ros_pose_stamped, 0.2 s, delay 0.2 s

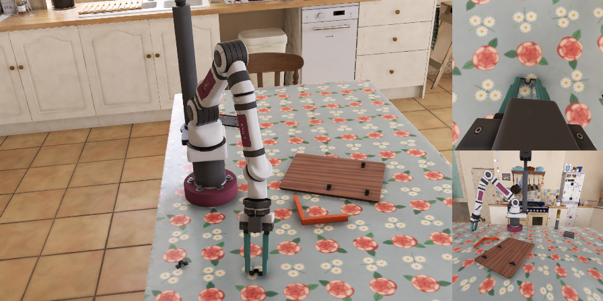R 107 -396 19, -8 -39 -92, -97 23 -1, 31. Camera 45 -1306 819, 1 89 -46, 100 -4 -7
pose: {position: {x: 0.1069, y: -0.3957, z: 0.0194}, orientation: {x: 0.608, y: -0.768, z: 0.128, w: 0.157}}
gripper: {position: 0.0313}

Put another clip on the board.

pose: {position: {x: 0.1124, y: -0.3937, z: 0.0473}, orientation: {x: 0.612, y: -0.766, z: 0.125, w: 0.154}}
gripper: {position: 0.0000}
